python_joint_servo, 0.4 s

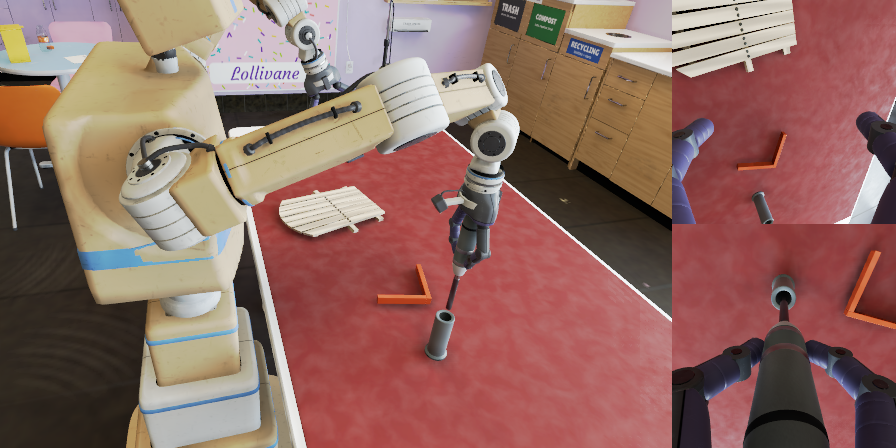R joints 116 6 -127 58 -73 38 50, 506 -207 268, 2 1 -100, -1 100 1, 26, tips 0 -21 145, 0 21 146. L joints 146 43 -125 130 -66 8 0, 402 292 338, 43 0 -90, 90 13 42, 109, tips 0 63 146, 0 -62 146. Torso joints 520. Base. Camera 77 -765 758, 25 79 -56, 96 -26 6
right.servo_j([2.031, 0.112, -2.220, 1.020, -1.270, 0.670, 0.866])
right.gripper.move(0.026)
right.move_thumb(0.000, -0.021, 0.145)
right.move_index(0.000, 0.021, 0.146)
left.servo_j([2.554, 0.751, -2.186, 2.269, -1.152, 0.138, -0.008])
left.gripper.move(0.109)
left.move_thumb(0.000, 0.063, 0.146)
left.move_index(0.000, -0.062, 0.146)
torso.move(0.520)
base.move(0.000, 0.000, 0.000)

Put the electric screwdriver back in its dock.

right.servo_j([1.992, 0.132, -2.199, 1.048, -1.246, 0.616, 0.891])
right.gripper.move(0.011)
right.move_thumb(0.000, 0.004, 0.133)
right.move_index(0.000, -0.015, 0.128)
left.gripper.move(0.110)
left.move_thumb(0.000, 0.064, 0.146)
left.move_index(0.000, -0.063, 0.146)
